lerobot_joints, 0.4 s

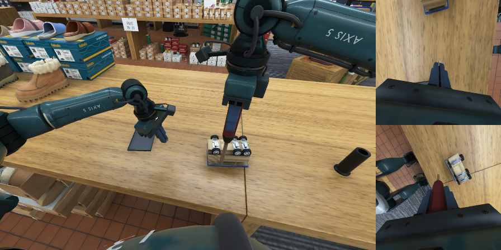R joints 102 18 -80 98 -76 101 0, 404 -20 275, -1 0 -100, 99 -14 -1, 29. L joints 68 52 -73 102 -97 76 -56, 479 191 86, 10 -28 -96, -96 22 -17, 2. Torso joints 337. Base. Head 13 42. Camera 111 18 512, 72 16 -67, 22 -98 0
{"right_j1.pos": 102.2, "right_j2.pos": 18.2, "right_j3.pos": -80.5, "right_j4.pos": 97.7, "right_j5.pos": -76.4, "right_j6.pos": 101.4, "right_j7.pos": -0.4, "right_grip.pos": 26, "left_j1.pos": 67.6, "left_j2.pos": 51.7, "left_j3.pos": -73.0, "left_j4.pos": 102.4, "left_j5.pos": -97.3, "left_j6.pos": 76.1, "left_j7.pos": -56.4, "left_grip.pos": 2, "t1.pos": 337.3, "forward.pos": 0.0, "left.pos": 0.0, "turn_left.pos": 0.0, "pan.pos": 12.6, "tilt.pos": 42.1}

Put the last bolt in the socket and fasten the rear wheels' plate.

{"right_j1.pos": 102.4, "right_j2.pos": 18.2, "right_j3.pos": -80.4, "right_j4.pos": 97.6, "right_j5.pos": -76.3, "right_j6.pos": 101.5, "right_j7.pos": -0.4, "right_grip.pos": 0, "left_j1.pos": 60.0, "left_j2.pos": 51.1, "left_j3.pos": -68.6, "left_j4.pos": 108.1, "left_j5.pos": -87.5, "left_j6.pos": 63.5, "left_j7.pos": -50.0, "left_grip.pos": 0, "t1.pos": 337.0, "forward.pos": 0.1, "left.pos": 0.1, "turn_left.pos": 0.0, "pan.pos": 12.5, "tilt.pos": 42.1}
